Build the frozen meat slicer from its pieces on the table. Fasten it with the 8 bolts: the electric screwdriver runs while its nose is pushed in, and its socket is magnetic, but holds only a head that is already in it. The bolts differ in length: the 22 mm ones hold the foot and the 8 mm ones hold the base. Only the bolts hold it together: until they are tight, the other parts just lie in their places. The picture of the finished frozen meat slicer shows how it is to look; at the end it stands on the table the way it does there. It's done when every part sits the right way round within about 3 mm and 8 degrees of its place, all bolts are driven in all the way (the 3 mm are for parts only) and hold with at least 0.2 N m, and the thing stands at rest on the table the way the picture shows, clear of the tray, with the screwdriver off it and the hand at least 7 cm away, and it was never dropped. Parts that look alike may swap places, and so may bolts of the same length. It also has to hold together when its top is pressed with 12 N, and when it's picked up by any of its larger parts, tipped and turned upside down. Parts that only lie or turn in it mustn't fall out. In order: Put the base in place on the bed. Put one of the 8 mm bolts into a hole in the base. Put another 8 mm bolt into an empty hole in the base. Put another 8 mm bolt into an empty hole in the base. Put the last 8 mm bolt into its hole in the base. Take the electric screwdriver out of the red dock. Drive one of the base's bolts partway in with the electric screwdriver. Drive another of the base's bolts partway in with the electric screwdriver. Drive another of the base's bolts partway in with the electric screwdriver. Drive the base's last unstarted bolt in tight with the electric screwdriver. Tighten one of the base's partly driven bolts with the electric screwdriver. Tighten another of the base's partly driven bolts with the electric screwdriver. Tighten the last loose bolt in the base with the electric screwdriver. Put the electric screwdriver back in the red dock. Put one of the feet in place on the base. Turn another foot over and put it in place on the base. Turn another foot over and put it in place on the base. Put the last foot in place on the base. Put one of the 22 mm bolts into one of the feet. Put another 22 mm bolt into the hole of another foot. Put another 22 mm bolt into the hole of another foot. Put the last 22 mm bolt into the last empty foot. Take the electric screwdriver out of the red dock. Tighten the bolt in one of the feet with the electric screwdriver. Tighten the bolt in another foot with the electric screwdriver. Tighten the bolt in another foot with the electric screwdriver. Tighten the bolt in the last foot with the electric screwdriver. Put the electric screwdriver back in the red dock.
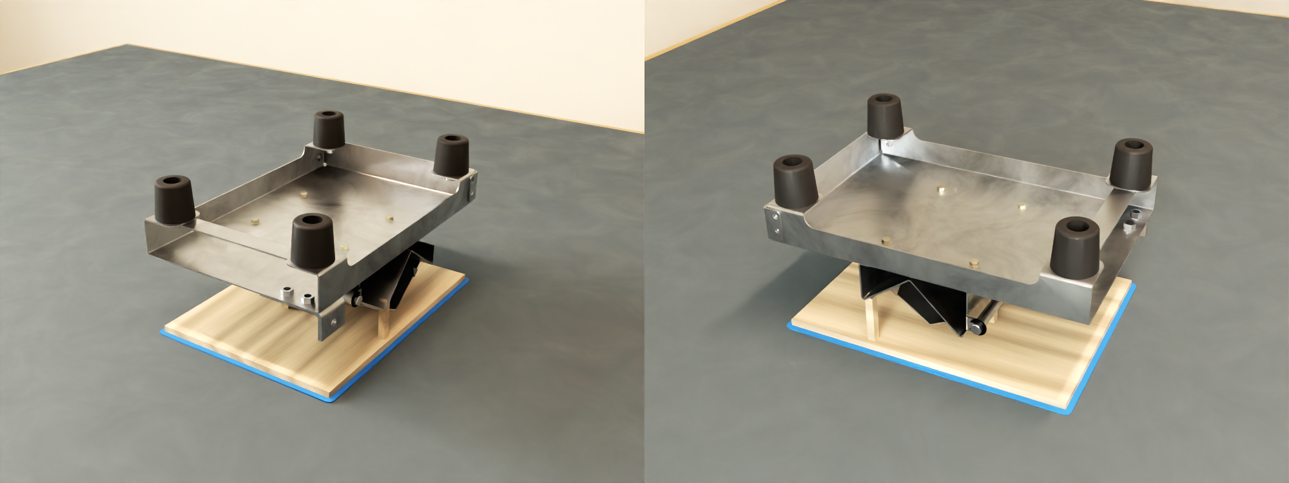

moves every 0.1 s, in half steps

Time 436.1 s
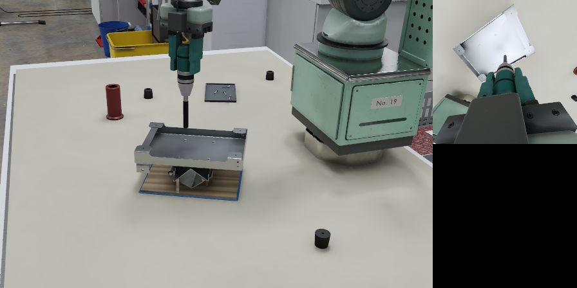C526 R484585514497600494414500550035e538469542

R440486583501536502500
R441488582501536502500
R441490582500536500500
R439492586500536500500
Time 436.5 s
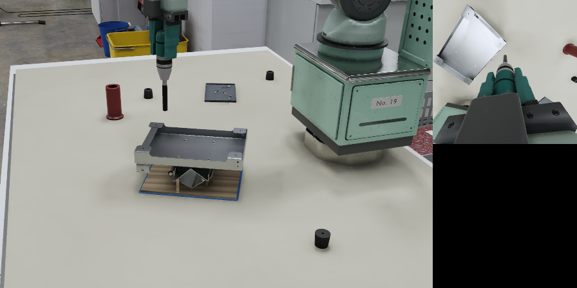C526 R471583532495600496430500571035e534471547

R438494587500538500500
R438494587500538500500
R441494584500536500500
R439492588503536500500
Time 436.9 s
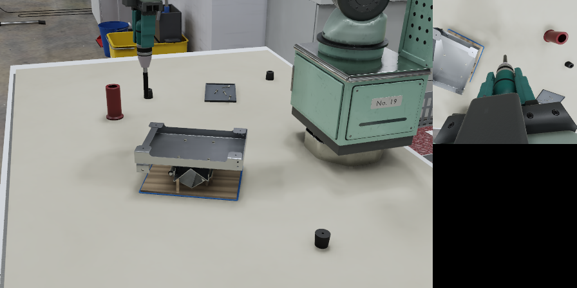C526 R458582550495600497452500588035e527475552

R441494584501536502500
R439494586500538500500
R439496586500538500500
R438496581501534502500
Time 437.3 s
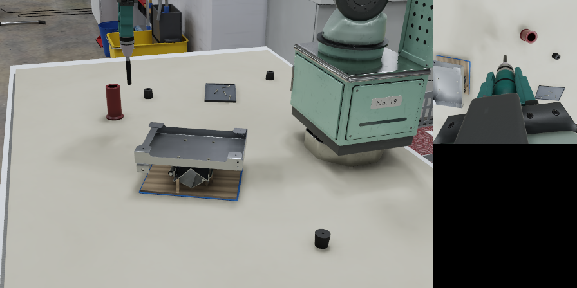C526 R445581569495600499477500597035e519482558

R443498578501532502500
R448500571500532500500
R457508560500526500500
R468514547501520502500
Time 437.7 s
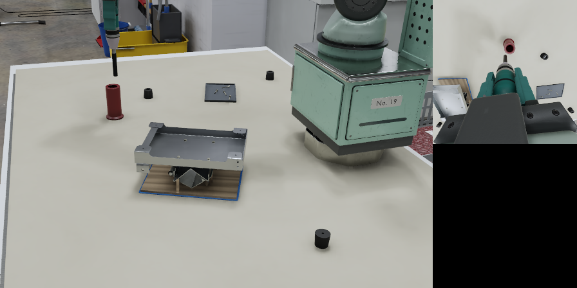C526 R435581583495600500499500600035e510492563

R482522526501512502500
R493524508
R498516501
hold
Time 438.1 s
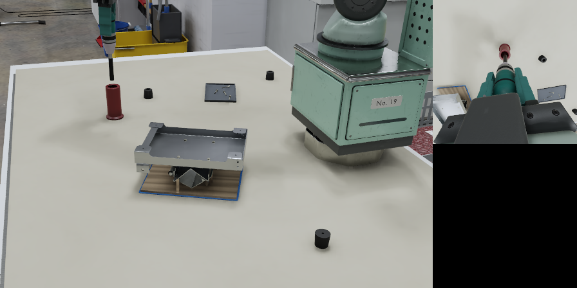C526 R432586587494600501505500600035e508496565

hold
hold
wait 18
R500502500
R502516499
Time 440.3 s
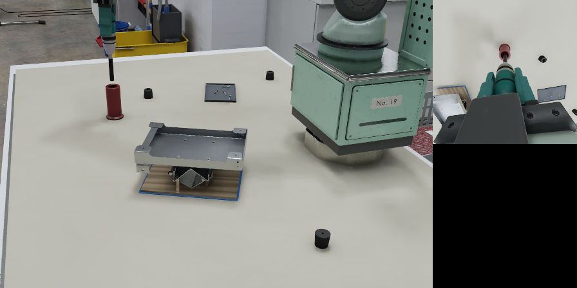C526 R432586587494600501505500600035e508496565

R503532498
R503546498
R502556499
R500562500
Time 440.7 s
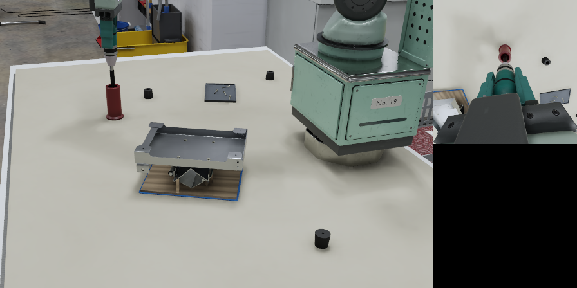C526 R433596587494600501505500600035e505499565

R500558500
R500554500
R500542500
R500530500
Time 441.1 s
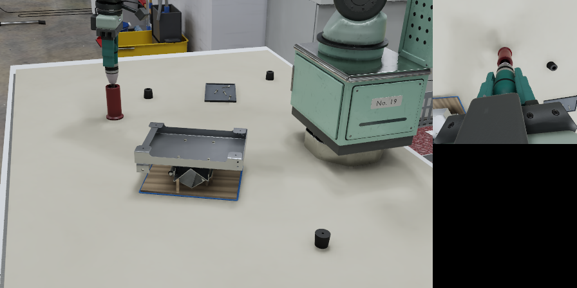C526 R433607587494600501505500600035e502505566

R502520499
R500510500
hold
hold
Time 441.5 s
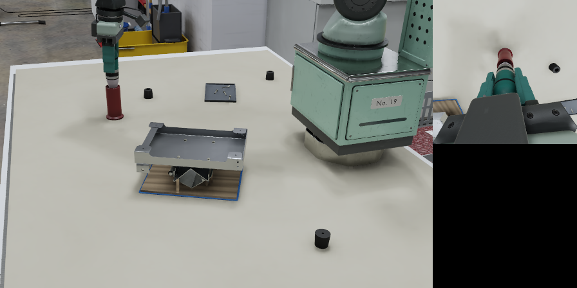C526 R433610587494600501505500600035e501507566

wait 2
R500498500
R500500500
hold
R500502500
hold
R500502500
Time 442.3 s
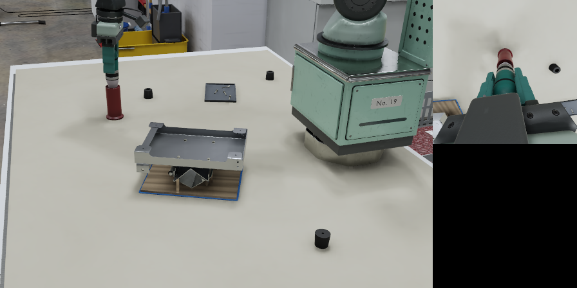C526 R433611587494600501505499600035e501507566

hold
R502502499
R502502499
hold
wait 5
